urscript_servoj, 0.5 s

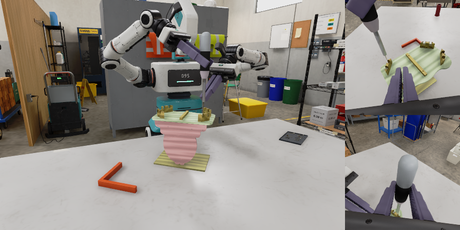R joints 117 36 -86 70 -69 60 -7, 656 -109 381, 58 59 -56, 71 -71 -1, 32. L joints 110 24 -93 85 -73 47 2, 579 -76 250, 38 -67 -64, -87 -49 1, 5. Torso joints 208. Base. Camera 1328 -427 409, -92 27 -27, 29 96 0
servoj([2.0391, 0.6368, -1.4967, 1.2278, -1.1964, 1.0548, -0.1248]) # right
rq_move(191) # right
servoj([1.9202, 0.4220, -1.6150, 1.4839, -1.2733, 0.8144, 0.0285]) # left
rq_move(246) # left
set_torso([0.208])
set_base([0.000, 0.000, 0.0000])

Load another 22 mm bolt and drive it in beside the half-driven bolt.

servoj([2.0105, 0.6592, -1.5037, 1.2569, -1.2101, 1.0260, -0.1290]) # right
rq_move(255) # right
servoj([1.9068, 0.2571, -1.7570, 1.4284, -1.5323, 0.5091, 0.3463]) # left
rq_move(241) # left
set_torso([0.207])
set_base([0.000, 0.000, 0.0001])
